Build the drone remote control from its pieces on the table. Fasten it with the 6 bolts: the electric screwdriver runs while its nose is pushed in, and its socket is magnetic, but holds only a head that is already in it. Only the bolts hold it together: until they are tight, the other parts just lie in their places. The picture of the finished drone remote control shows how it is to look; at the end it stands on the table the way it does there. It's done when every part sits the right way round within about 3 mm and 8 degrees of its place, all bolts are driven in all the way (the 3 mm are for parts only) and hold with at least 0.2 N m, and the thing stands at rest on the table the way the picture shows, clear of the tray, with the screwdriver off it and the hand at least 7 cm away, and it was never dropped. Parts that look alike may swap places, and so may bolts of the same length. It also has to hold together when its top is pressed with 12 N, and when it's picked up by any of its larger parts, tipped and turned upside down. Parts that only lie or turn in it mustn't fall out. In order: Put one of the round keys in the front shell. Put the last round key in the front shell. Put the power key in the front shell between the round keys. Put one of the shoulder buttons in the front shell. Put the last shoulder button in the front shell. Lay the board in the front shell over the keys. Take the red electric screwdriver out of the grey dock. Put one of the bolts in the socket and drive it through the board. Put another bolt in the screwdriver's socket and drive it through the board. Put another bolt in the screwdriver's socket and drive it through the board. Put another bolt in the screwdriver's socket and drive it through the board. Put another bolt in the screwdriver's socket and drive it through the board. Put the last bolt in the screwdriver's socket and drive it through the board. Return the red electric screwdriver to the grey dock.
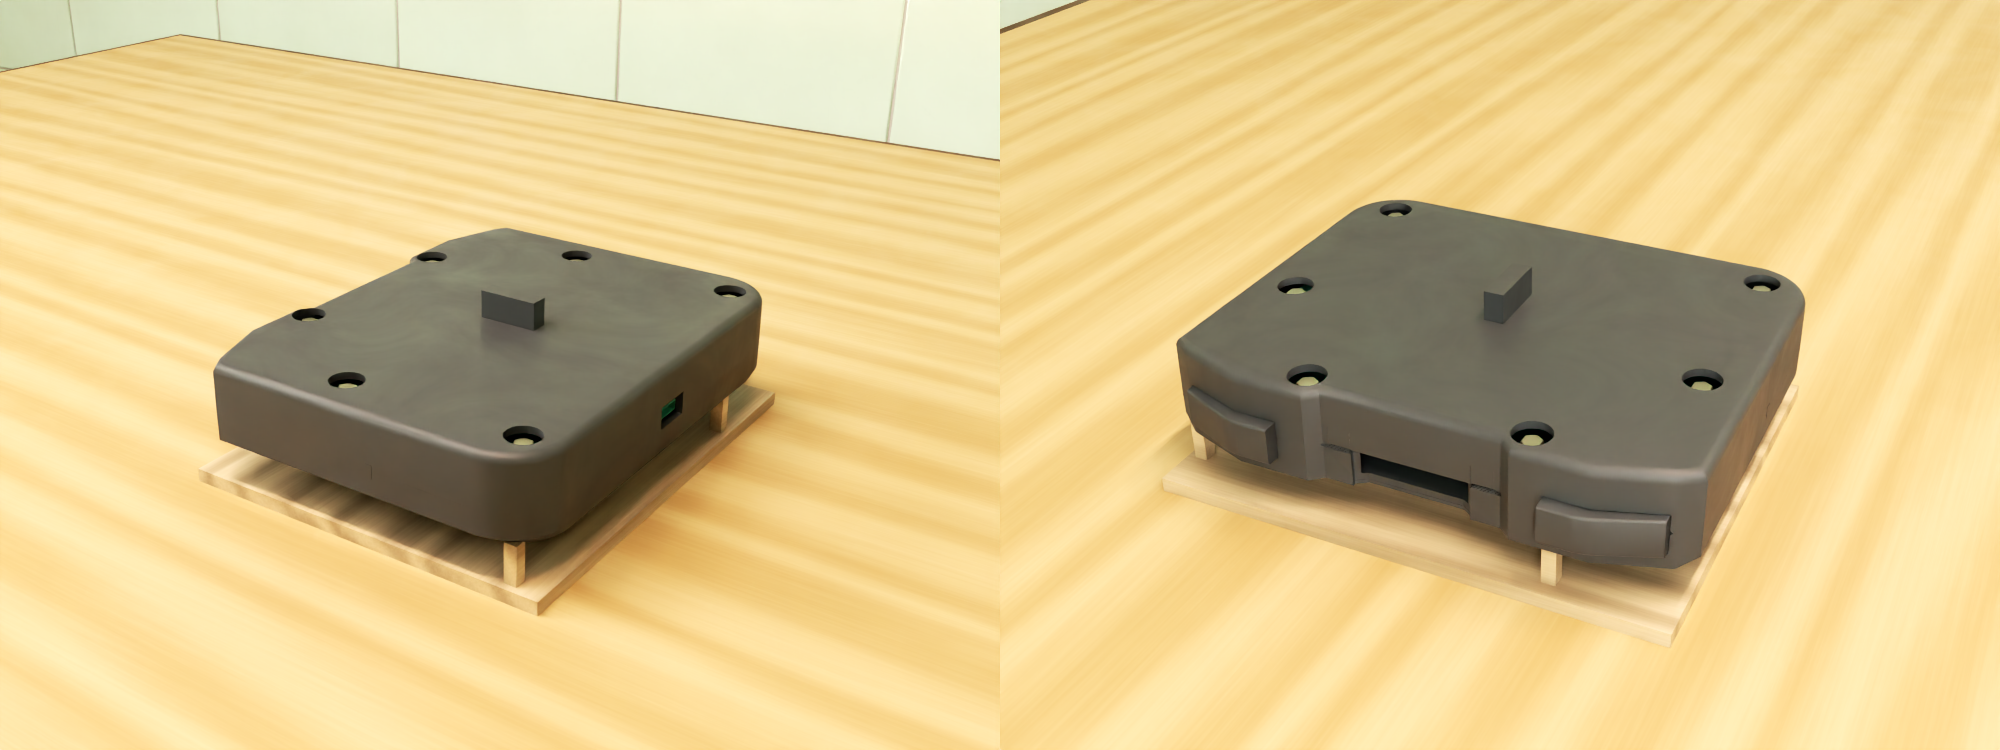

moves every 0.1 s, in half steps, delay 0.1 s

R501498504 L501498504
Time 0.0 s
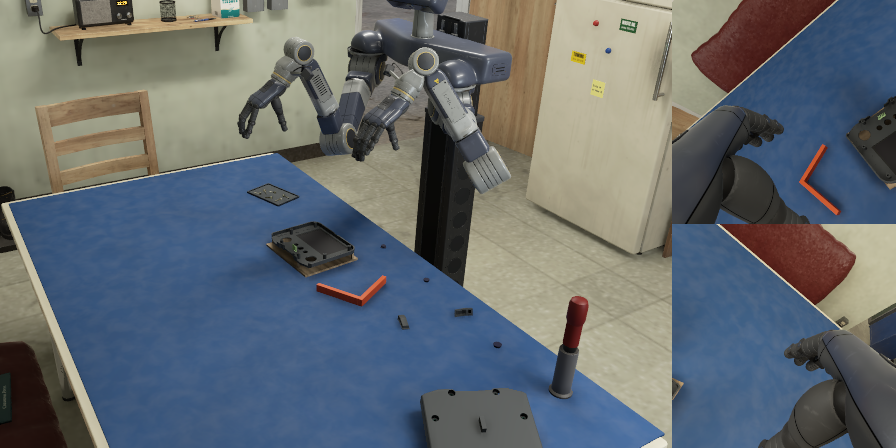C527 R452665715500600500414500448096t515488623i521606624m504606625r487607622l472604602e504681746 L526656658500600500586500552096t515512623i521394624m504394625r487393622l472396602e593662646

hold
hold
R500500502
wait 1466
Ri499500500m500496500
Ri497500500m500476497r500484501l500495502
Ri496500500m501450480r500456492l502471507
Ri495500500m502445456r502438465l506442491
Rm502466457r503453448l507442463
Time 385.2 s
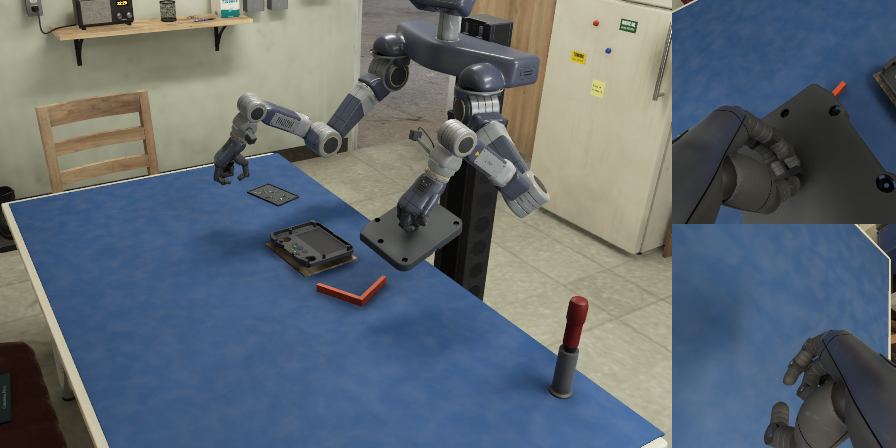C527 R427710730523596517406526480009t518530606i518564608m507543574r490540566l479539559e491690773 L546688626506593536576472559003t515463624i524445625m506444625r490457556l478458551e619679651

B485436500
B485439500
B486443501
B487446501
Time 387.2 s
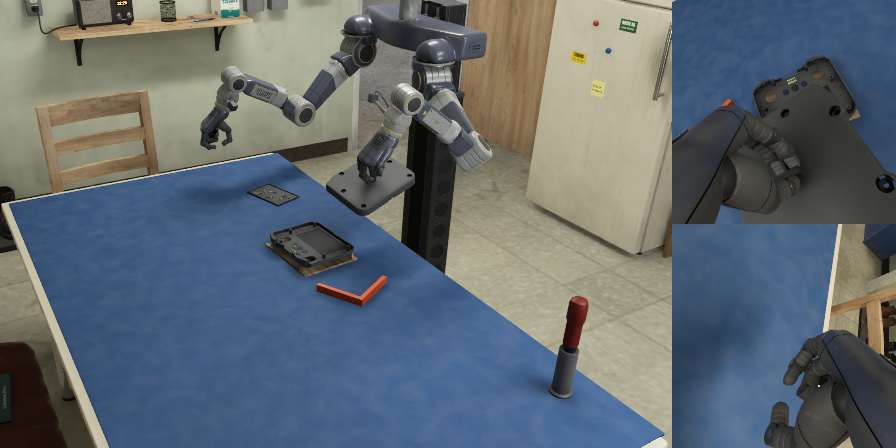C527 R406710797523596517406526480009t518530606i518564608m507543574r490540566l479539559e469690840 L526688694506593536575472560003t515463624i524445625m506444625r490457556l478458551e598679719

Lt502485495m499507497
hold
hold
hold
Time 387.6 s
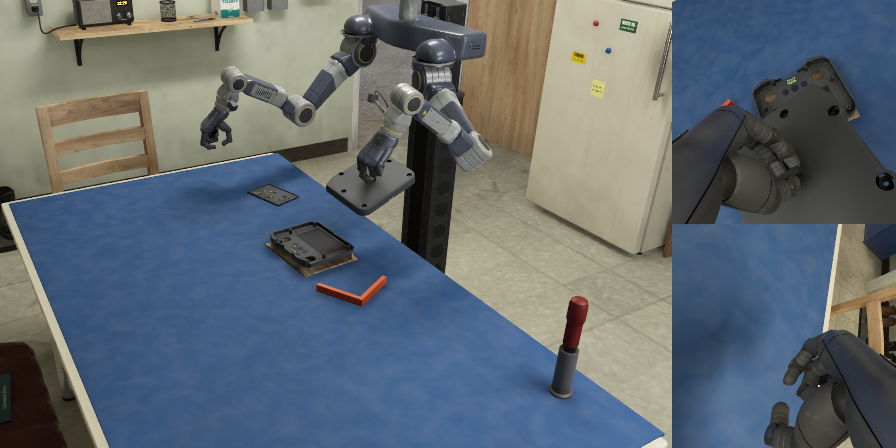C527 R406710797523596517406526480009t518530606i518564608m507543574r490540566l479539559e469690840 L525688694506593536575472560003t515463624i524445625m506445625r490457556l478458551e598679719

hold
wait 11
Lt501485494
hold
hold
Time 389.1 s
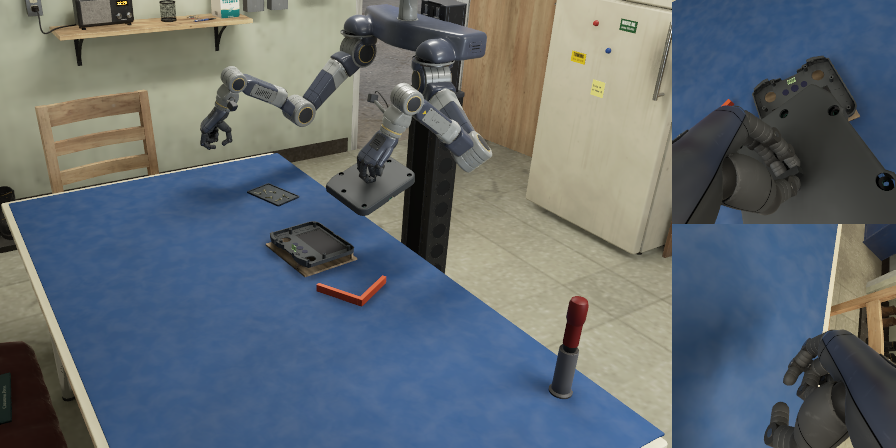C527 R406710797523596517406526480009t518530606i518564608m507543574r490540566l479539559e469690840 L525688694506593536575472560003t515463624i524445625m505445625r490457556l478458551e598679719

Lt502485495
hold
hold
hold
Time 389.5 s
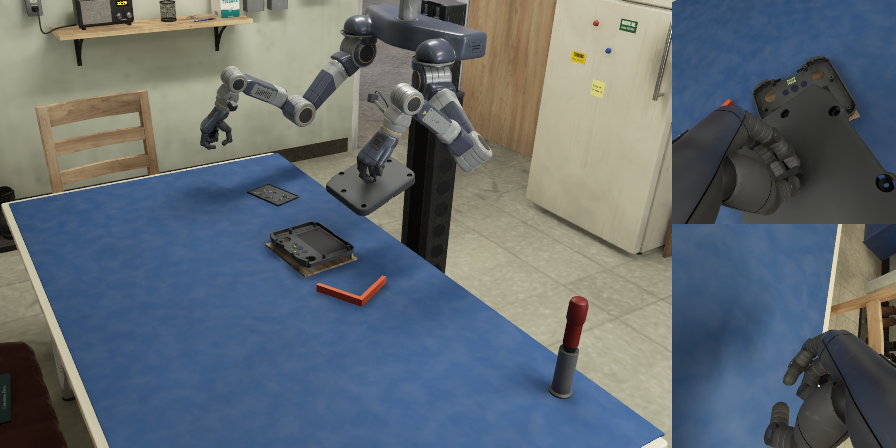C527 R406710797523596517406526480009t518530606i518564608m507543574r490540566l479539559e469690840 L525688694506593536575472560003t515463624i524445625m505445625r490457556l478458551e598679719

hold
hold
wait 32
L494500501498494500500e504492497
L487502498496486499500e509484494
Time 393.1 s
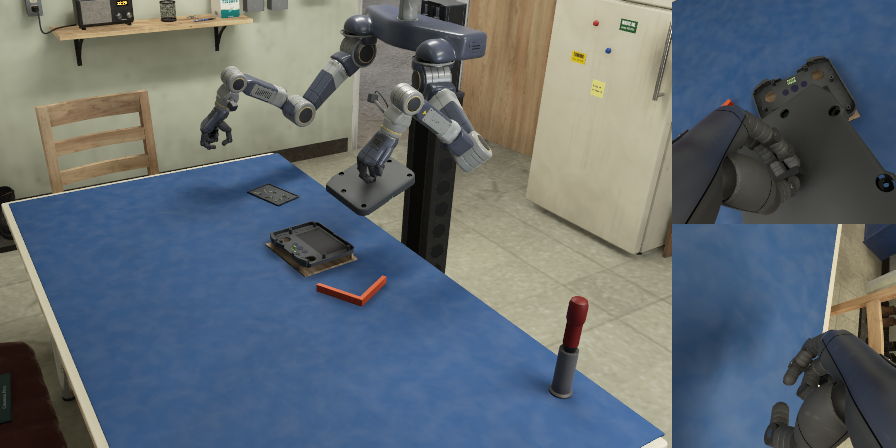C527 R406710797523596517406526480009t518530606i518564608m507543574r490540566l479539559e469690840 L525688694506593536575472560003t515463624i524445625m505445625r490457556l478458551e598679719

L483506495495478497500
L478510492493472497500
L472512493491468498500e487498494
L468510494491466496500t501485495
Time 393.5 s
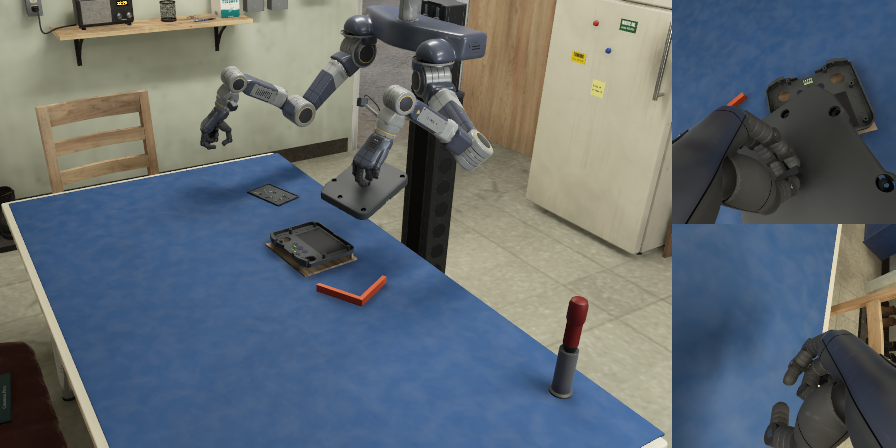C527 R406710797523596517406526480009t518530606i518564608m507543574r490540566l479539559e469690840 L521691692502595532563474573003t515463624i524445625m505445625r490457556l478458551e598677718

L468510494491464496500
L466512494491464496500
L466512494491464496500
L468512494491464496500
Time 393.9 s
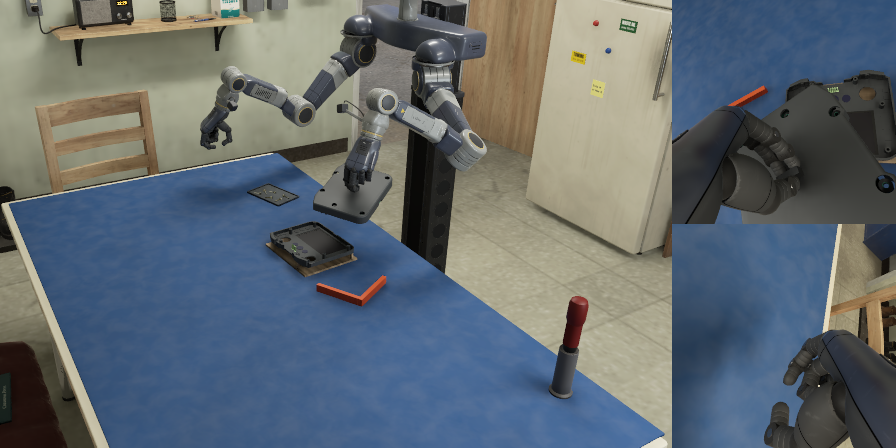C527 R406710797523596517406526480009t518530606i518564608m507543574r490540566l479539559e469690840 L513694690497597526540478589003t515463624i524445625m505444625r490457556l478458551e593677716

L470512491491464498500
L470512491491464498500e461490489
L468512494491464496500
L468510494491464496500
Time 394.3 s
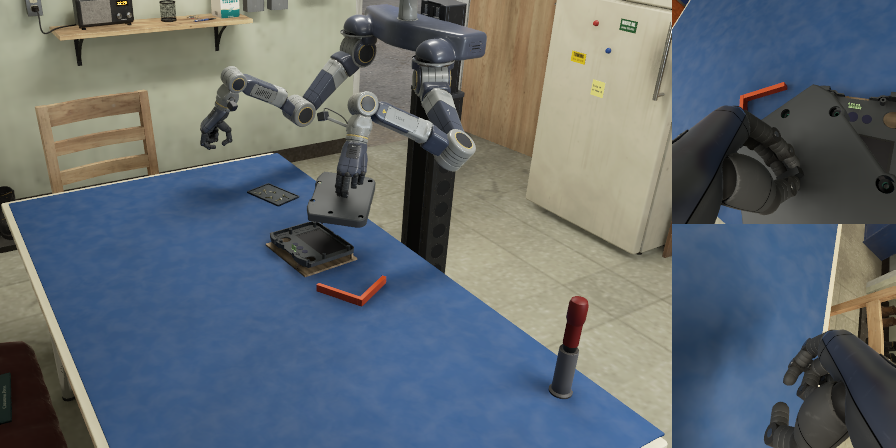C527 R406710797523596517406526480009t518530606i518564608m507543574r490540566l479539559e469690840 L506697687493598518513483598003t515463624i524445625m505444626r490457556l478458551e585676714

L468512492491464496500
L468516492491464496500
L466516492491464496500
L466516492491464496500t502485495
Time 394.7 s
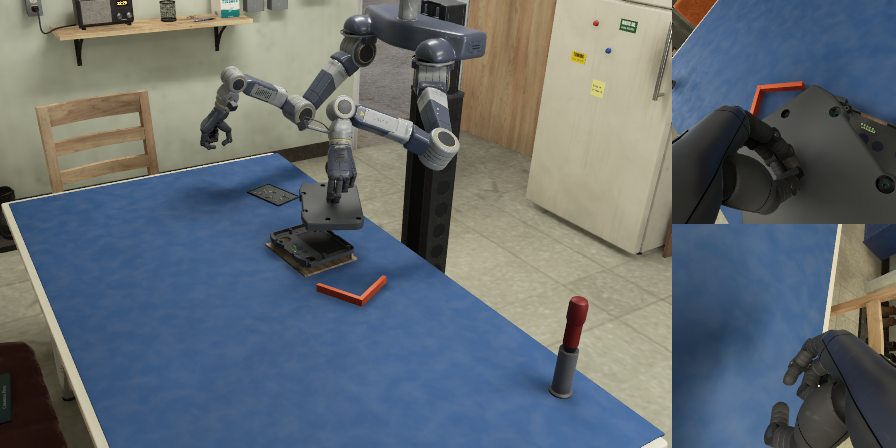C527 R406710797523596517406526480009t518530606i518564608m507543574r490540566l479539559e469690840 L498701684492599510486489598003t515463624i524445625m505444626r490457556l478458551e574675713

L468516494489464496500e437488502
L468518494489464496500
L471518495491468496500
L473520497493470497500
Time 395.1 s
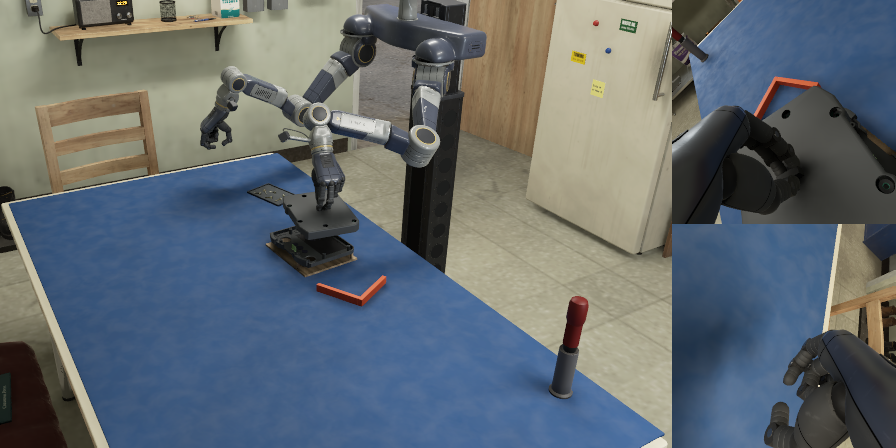C527 R406710797523596517406526480009t518530606i518564608m507543574r490540566l479539559e469690840 L491706682494600501459497591003t515463624i524445625m505444626r490457556l478458551e561673714

L477522496493474497500
L484524499495480497500
L490524502498490498500
L496524501498496500500
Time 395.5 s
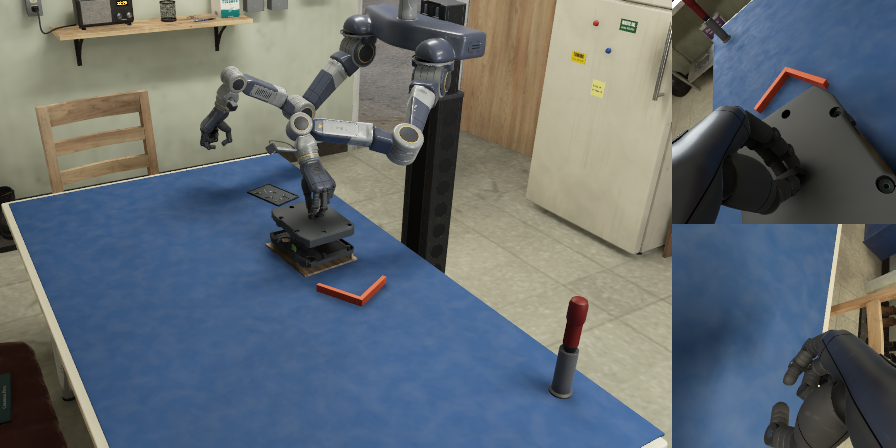C527 R406710797523596517406526480009t518530606i518564608m507543574r490540566l479539559e469690840 L486712681497600496444501583003t515463624i524445625m505444626r490457556l478458551e550673717

L502514500
L502502502
hold
hold
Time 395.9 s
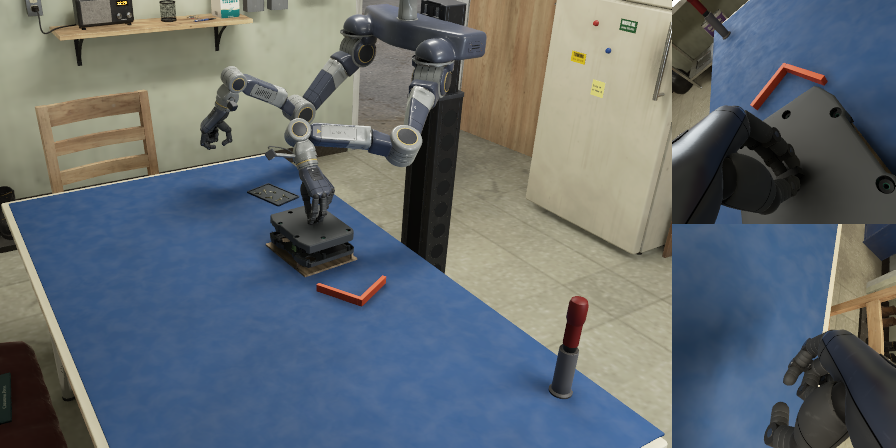C527 R406710797523596517406526480009t518530606i518564608m507543574r490540566l479539559e469690840 L486715680497600496443502582003t515463624i524445625m505444626r490457556l478458551e549675718

hold
hold
hold
hold
hold
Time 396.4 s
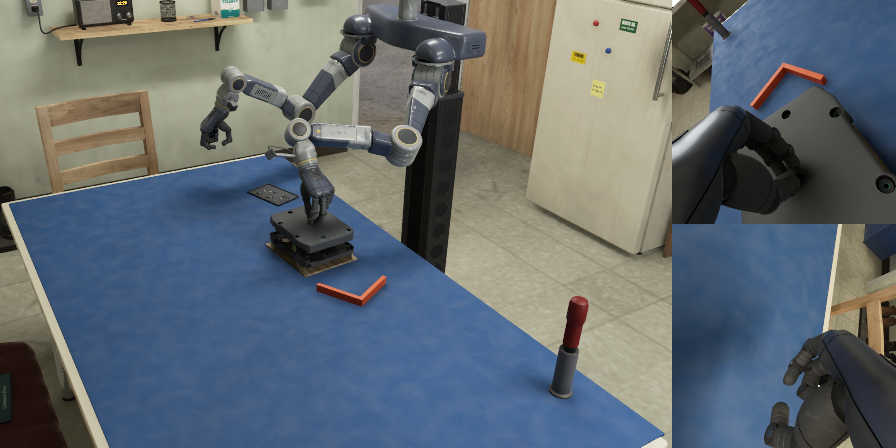C527 R406710797523596517406526480009t518530606i518564608m507543574r490540566l479539559e469690840 L486715680497600496443502582003t515463624i524445625m505444626r490457556l478458551e549675718

hold
hold
hold
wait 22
L502496502499498496500
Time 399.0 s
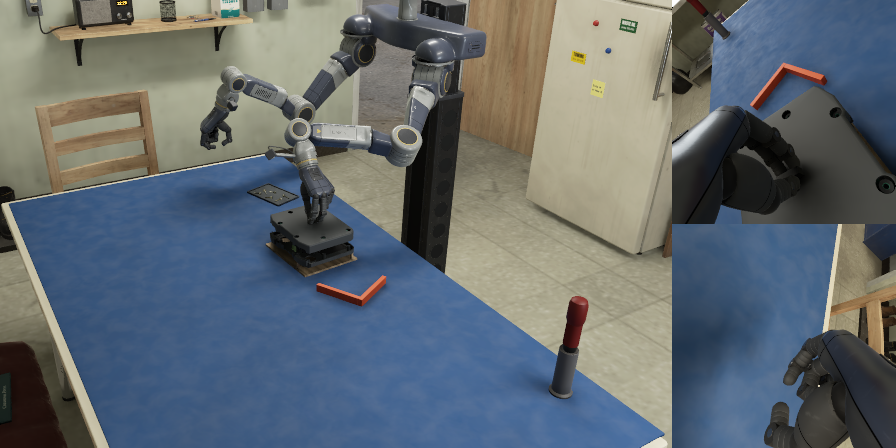C527 R406710797523596517406526480009t518530606i518564608m507543574r490540566l479539559e469690840 L486715680497600496443502582003t515463624i524445625m505444626r490457556l478458551e549675718

L504498501497496494500
L502502502497496496500
L503508504
L503510504
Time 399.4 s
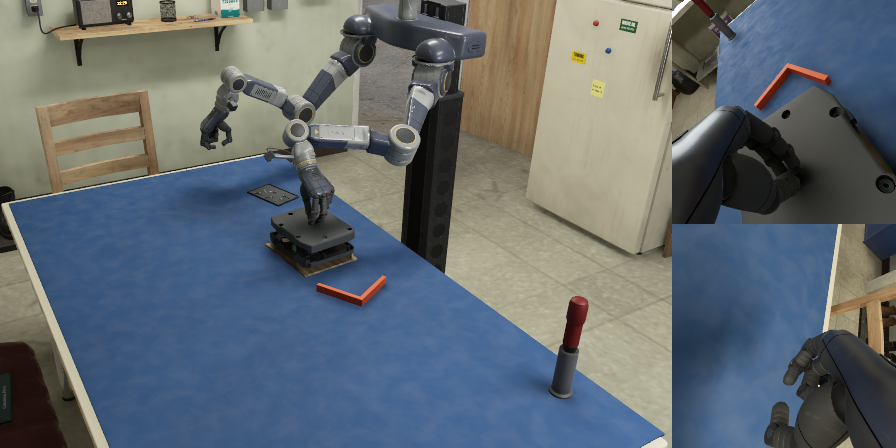C527 R406710797523596517406526480009t518530606i518564608m507543574r490540566l479539559e469690840 L486716680499600495442504581003t515463624i524445625m505444626r490457556l478458551e548674718

L502510502
L502508502
L501506504
hold
